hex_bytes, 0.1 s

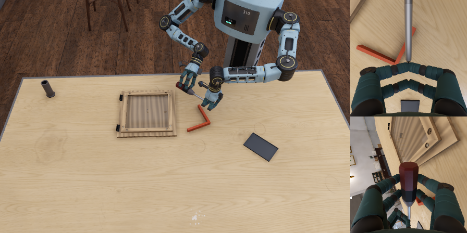R 60 1129 1010, -41 50 -77, 32 86 39, 25, tips 19 -20 131, 19 21 130, -19 21 130, -19 -20 131. L 196 1143 894, 0 100 0, 64 0 77, 0, tips 19 4 109, 19 -5 108, -19 -5 109, -19 5 109. Base. Camera 1995, 1 81 59, 100 -1 0

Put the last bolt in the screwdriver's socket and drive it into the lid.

7E77FD804800800800E84800800800800800800800800800800800800800800800800800800FFF800800800800800800800800800800800800800800800
